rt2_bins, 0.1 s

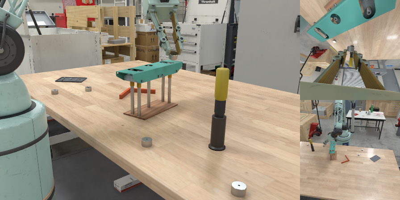R 411 -412 251, -56 -43 -71, 60 -80 1, 30. Base. Camera -567 -690 371, 90 33 -30, 35 -94 0

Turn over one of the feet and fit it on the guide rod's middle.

0 134 144 129 118 140 128 255 128 128 128
